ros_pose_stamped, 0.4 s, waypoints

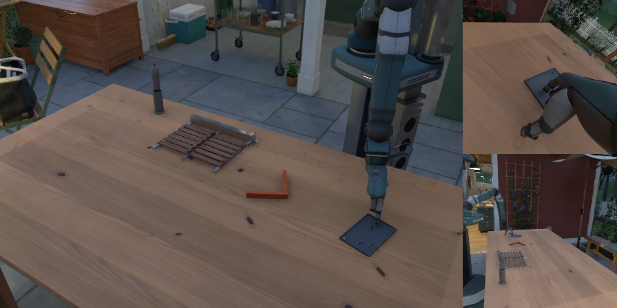R 357 404 24, -20 8 -98, 81 57 -12, 54, tips 15 -1 124, 15 94 125, 7 44 75. Base. Camera 1239 1015 880, -43 -71 -55, -85 52 -1
pose: {position: {x: 0.3574, y: 0.4037, z: 0.0242}, orientation: {x: -0.462, y: -0.881, z: 0.012, w: 0.105}}
gripper: {position: 0.0544}
thumb: {thumb_x: 0.0148, thumb_y: -0.0006, thumb_z: 0.1242}
index: {index_x: 0.0150, index_y: 0.0939, index_z: 0.1249}
middle: {middle_x: 0.0066, middle_y: 0.0437, middle_z: 0.0747}
base: {forward: 0.0000, left: 0.0000, turn_left: 0.000}

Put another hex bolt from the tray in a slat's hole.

pose: {position: {x: 0.3548, y: 0.4124, z: 0.0240}, orientation: {x: -0.456, y: -0.884, z: 0.012, w: 0.105}}
gripper: {position: 0.0548}
thumb: {thumb_x: 0.0150, thumb_y: -0.0006, thumb_z: 0.1239}
index: {index_x: 0.0149, index_y: 0.0941, index_z: 0.1249}
middle: {middle_x: 0.0067, middle_y: 0.0437, middle_z: 0.0748}
